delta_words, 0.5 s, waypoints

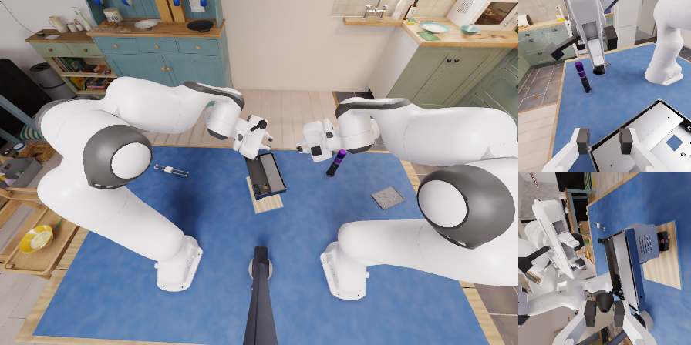R 178 597 525, -90 44 5, 44 89 -10, 18. L 42 598 553, 90 37 -22, -27 11 -96, 33. Camera 901, 0 83 55, 100 0 0

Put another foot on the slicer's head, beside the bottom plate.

R left 70 up 23 away 3 tipaway 4 ccw 3 tipleft 6 close 5 L right 24 up 10 near 6 tipnear 3 ccw 1 tipright 3
